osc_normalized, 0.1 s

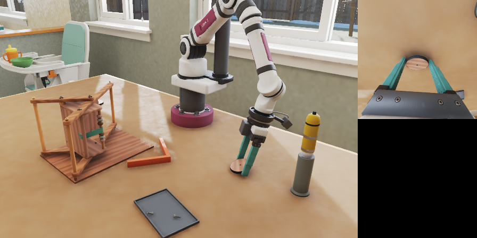R 175 354 777, 16 -17 -97, 70 71 -1, 62. Camera 865 758 1261, -66 -64 -40, -69 72 0

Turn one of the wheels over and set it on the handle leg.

[0.006, -0.004, -0.001, 0.076, 0.060, -0.002, -0.49]
